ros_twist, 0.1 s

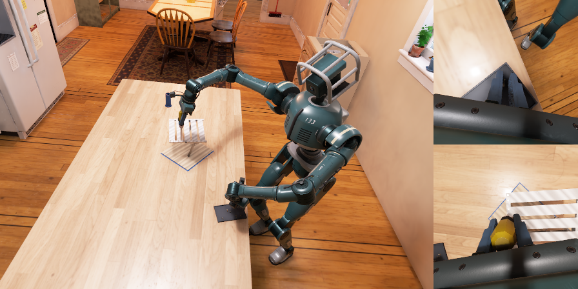R 580 -375 277, 29 -5 -96, -20 -98 0, 28. L 446 74 20, -40 -18 -90, -42 91 0, 12. Base. Camera 1070 781 1180, -41 -65 -64, -88 47 9

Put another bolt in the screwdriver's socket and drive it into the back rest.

right_twist: {linear: {x: 0.000, y: 0.000, z: 0.000}, angular: {x: 0.00, y: 0.00, z: 0.00}}
right_gripper: {position: 0.015}
left_twist: {linear: {x: 0.000, y: 0.000, z: 0.000}, angular: {x: 0.00, y: 0.00, z: 0.00}}
left_gripper: {position: 0.012}
cmd_vel: {linear: {x: 0.000, y: 0.000}, angular: {z: 0.00}}
